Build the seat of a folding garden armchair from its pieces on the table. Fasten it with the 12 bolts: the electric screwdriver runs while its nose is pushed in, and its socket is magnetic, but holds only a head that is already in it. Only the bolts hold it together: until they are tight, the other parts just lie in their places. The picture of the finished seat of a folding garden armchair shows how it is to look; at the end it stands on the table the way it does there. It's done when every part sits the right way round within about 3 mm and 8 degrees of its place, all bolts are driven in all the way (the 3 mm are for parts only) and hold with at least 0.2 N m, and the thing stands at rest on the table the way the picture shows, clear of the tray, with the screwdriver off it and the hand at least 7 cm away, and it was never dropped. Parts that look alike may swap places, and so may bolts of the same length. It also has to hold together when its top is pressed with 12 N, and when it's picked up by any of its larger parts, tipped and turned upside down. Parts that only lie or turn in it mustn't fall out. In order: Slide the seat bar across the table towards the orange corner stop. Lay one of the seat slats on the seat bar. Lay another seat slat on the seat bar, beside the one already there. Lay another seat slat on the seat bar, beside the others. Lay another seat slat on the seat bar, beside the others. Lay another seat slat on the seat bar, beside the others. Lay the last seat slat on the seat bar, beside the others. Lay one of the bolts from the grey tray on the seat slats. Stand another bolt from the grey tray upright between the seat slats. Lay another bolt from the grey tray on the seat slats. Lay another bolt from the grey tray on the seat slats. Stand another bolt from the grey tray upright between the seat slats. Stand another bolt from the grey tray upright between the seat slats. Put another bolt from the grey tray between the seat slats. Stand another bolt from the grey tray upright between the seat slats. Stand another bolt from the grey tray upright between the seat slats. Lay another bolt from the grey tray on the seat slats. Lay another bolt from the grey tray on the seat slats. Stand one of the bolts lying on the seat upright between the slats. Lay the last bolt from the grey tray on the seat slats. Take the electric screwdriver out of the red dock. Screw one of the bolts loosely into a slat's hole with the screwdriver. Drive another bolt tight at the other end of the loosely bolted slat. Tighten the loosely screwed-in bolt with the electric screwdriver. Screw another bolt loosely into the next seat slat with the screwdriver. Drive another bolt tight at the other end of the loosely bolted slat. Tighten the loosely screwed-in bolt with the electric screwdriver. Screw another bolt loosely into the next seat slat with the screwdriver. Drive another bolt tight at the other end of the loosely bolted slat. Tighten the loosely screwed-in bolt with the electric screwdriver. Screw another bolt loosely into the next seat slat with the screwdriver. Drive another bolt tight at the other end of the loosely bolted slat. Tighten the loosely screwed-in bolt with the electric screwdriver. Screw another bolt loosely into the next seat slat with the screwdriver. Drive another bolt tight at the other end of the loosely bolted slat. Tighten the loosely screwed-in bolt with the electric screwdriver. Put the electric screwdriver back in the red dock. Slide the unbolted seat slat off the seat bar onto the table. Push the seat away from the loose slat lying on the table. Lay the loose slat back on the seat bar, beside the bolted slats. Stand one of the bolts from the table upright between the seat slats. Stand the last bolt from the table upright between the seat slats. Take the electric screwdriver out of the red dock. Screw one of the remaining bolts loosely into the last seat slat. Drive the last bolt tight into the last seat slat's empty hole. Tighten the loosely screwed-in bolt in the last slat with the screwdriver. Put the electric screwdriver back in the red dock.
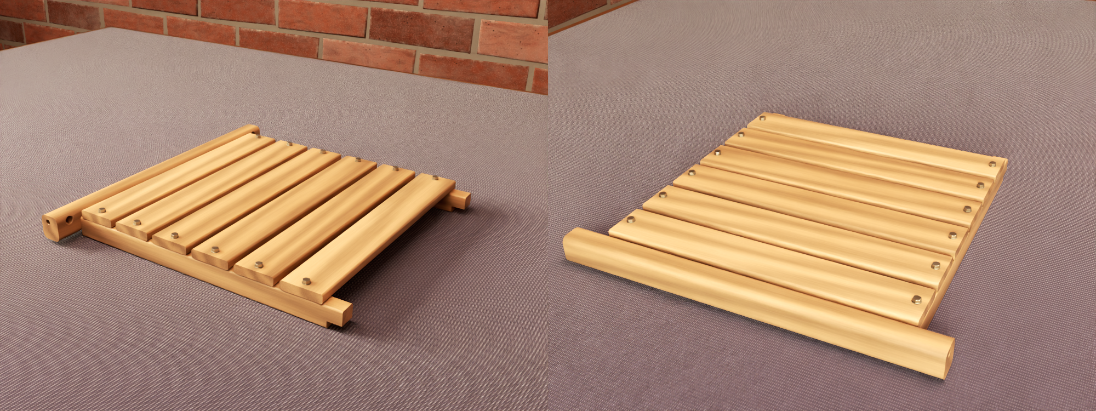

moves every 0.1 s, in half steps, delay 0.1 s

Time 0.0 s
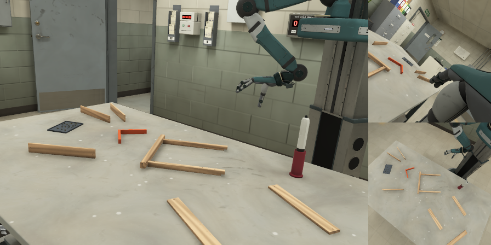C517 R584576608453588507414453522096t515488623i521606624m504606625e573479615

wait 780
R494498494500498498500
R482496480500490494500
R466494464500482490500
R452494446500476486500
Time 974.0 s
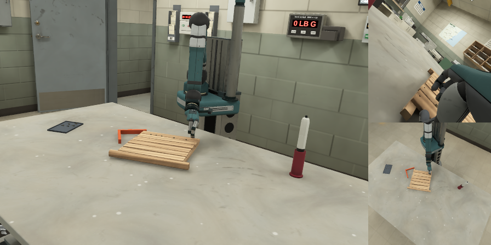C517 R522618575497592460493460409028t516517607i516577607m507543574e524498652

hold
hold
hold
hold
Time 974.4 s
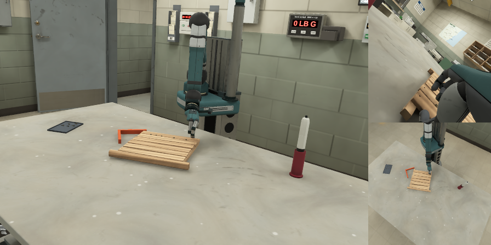C517 R522618575497592460493460409028t516517607i516577607m507543574e524498652

hold
hold
hold
hold
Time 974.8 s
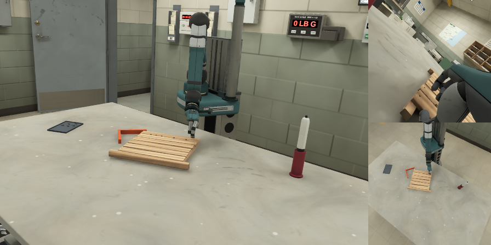C517 R522618575497592460493460409028t516517607i516577607m507543574e524498652

hold
hold
hold
hold
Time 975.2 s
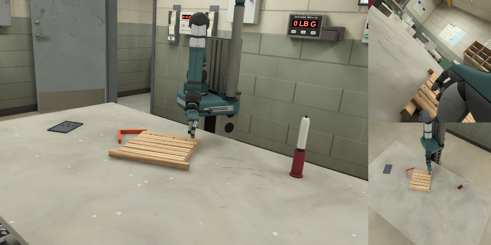C517 R522618575497592460493460409028t516517607i516577607m507543574e524498652

hold
hold
hold
hold
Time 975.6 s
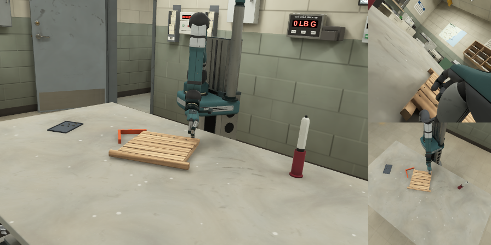C517 R522618575497592460493460409028t516517607i516577607m507543574e524498652

hold
hold
hold
hold
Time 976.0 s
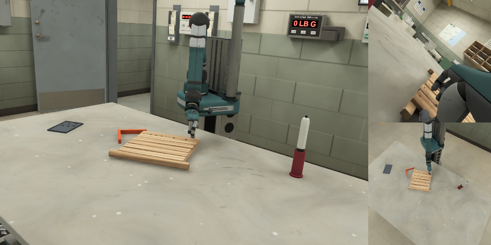C517 R522618575497592460493460409028t516517607i516577607m507543574e524498652

hold
hold
hold
hold
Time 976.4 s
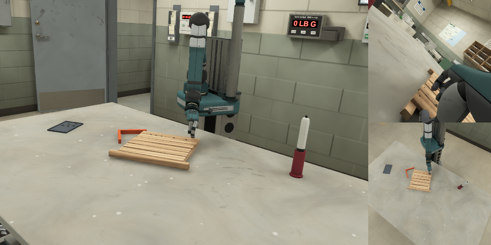C517 R522618575497592460493460409028t516517607i516577607m507543574e524498652

hold
hold
hold
hold
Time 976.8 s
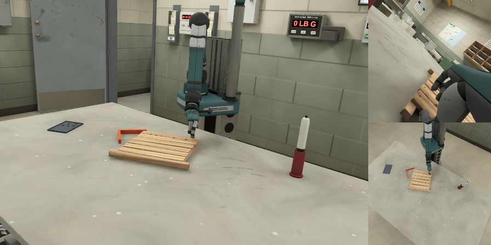C517 R522618575497592460493460409028t516517607i516577607m507543574e524498652

hold
hold
hold
hold
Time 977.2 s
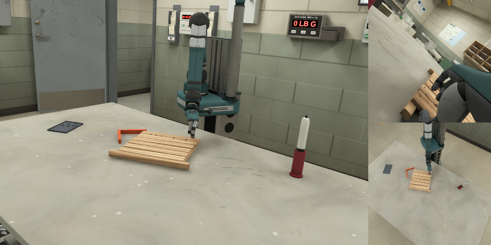C517 R522618575497592460493460409028t516517607i516577607m507543574e524498652

hold
hold
hold
hold
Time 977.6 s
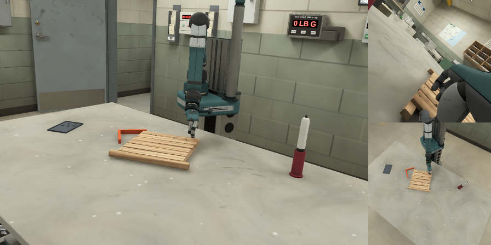C517 R522618575497592460493460409028t516517607i516577607m507543574e524498652

hold
hold
hold
hold
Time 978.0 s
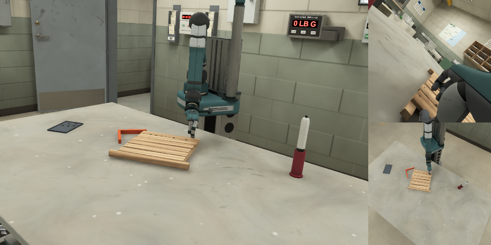C517 R522618575497592460493460409028t516517607i516577607m507543574e524498652

hold
hold
hold
hold
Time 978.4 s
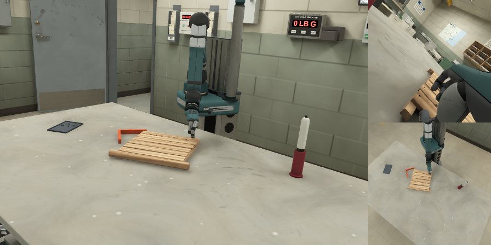C517 R522618575497592460493460409028t516517607i516577607m507543574e524498652

hold
hold
hold
hold
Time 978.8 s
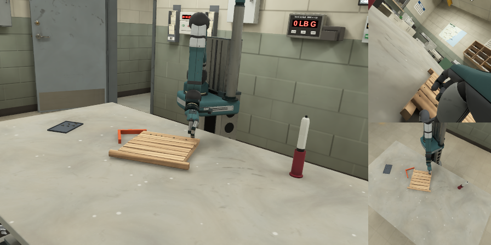C517 R522618575497592460493460409028t516517607i516577607m507543574e524498652

hold
hold
hold
hold
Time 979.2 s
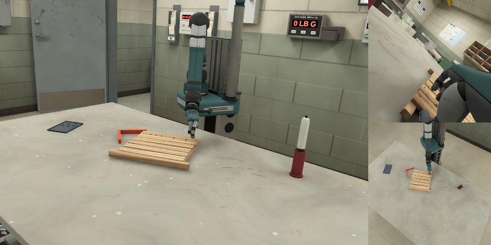C517 R522618575497592460493460409028t516517607i516577607m507543574e524498652

hold
hold
hold
hold
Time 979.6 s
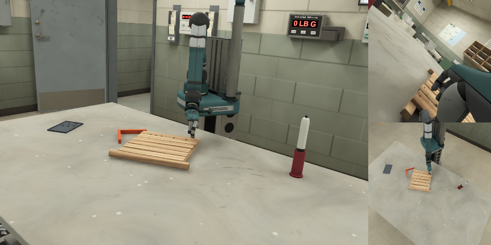C517 R522618575497592460493460409028t516517607i516577607m507543574e524498652

hold
hold
hold
hold
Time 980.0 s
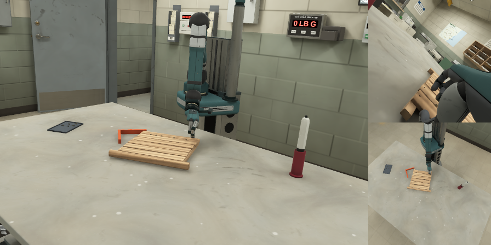C517 R522618575497592460493460409028t516517607i516577607m507543574e524498652

hold
hold
hold
hold
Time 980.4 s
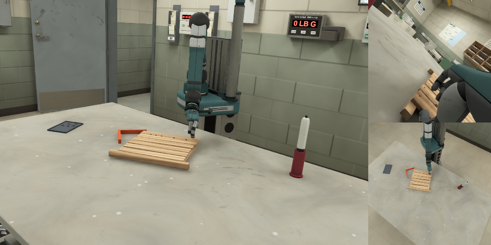C517 R522618575497592460493460409028t516517607i516577607m507543574e524498652

hold
hold
R498500500
hold
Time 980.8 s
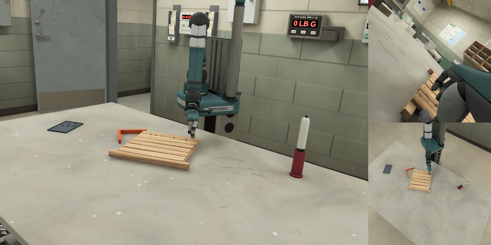C517 R522618575497592460493460409028t516517607i516577607m507543574e524498652

hold
hold
hold
hold
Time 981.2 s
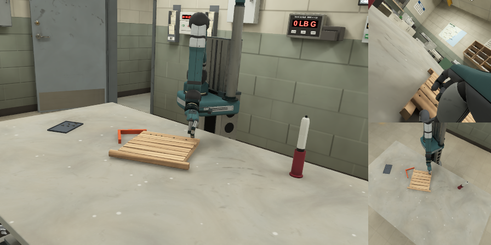C517 R522618575497592460493460409028t516517607i516577607m507543574e524498652

hold
hold
hold
hold
hold
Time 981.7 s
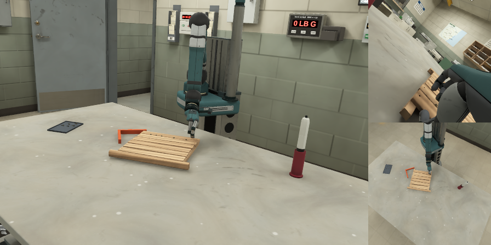C517 R522618575497592460493460409028t516517607i516577607m507543574e524498652

hold
hold
hold
hold
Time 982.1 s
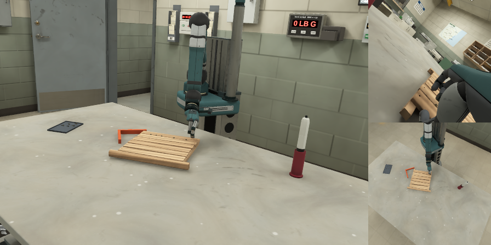C517 R522618575497592460493460409028t516517607i516577607m507543574e524498652

hold
hold
hold
hold
